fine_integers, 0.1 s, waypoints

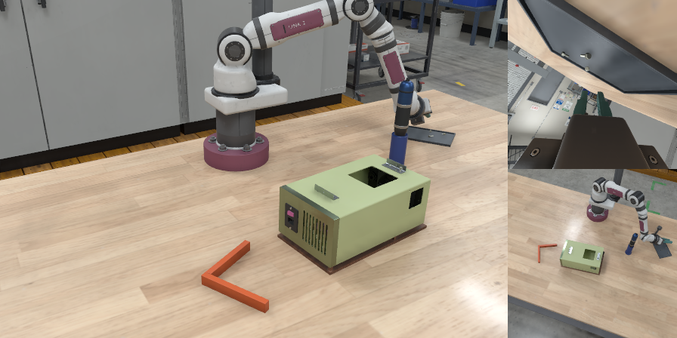R 88 574 40, -44 78 -43, -69 -61 -40, 17. Camera 1120 -579 583, -78 44 -44, 49 87 0
8844,57393,4047,-20800,6445,9938,1738

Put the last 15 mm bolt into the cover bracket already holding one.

9218,57240,3897,-20241,7561,10028,1738
